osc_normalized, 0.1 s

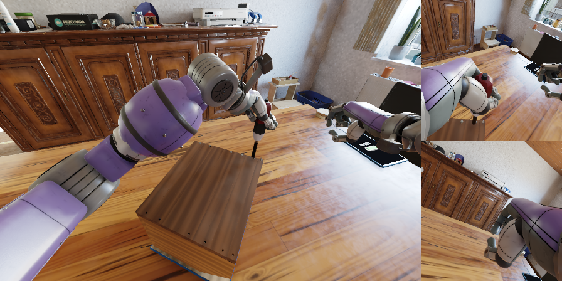R 538 -350 303, 52 13 -85, 85 0 52, 2, tips 18 34 107, 18 59 108, 6 43 74, -10 41 66. L 528 -178 332, -16 -66 -73, -98 17 7, 0, tips 15 -40 123, 23 -47 125, 6 -46 121, -10 -43 54. Base. Head -3 38. Camera 171 -3 567, 78 -4 -62, -5 -100 0

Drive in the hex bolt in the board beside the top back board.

[0.000, 0.000, 0.000, 0.000, 0.000, 0.000, 0.96, 0.000, 0.000, 0.000, 0.000, 0.000, 0.000, 0.000, 0.000, 0.000, 0.000, 0.000, 0.000, 0.001, 0.002, -0.002, 0.000, 0.000, 0.000, 1.00, 0.000, 0.000, 0.000, 0.000, 0.000, 0.000, 0.000, 0.000, 0.000, 0.000, 0.000, 0.000, 0.000, 0.000, 0.000, 0.000, 0.000]
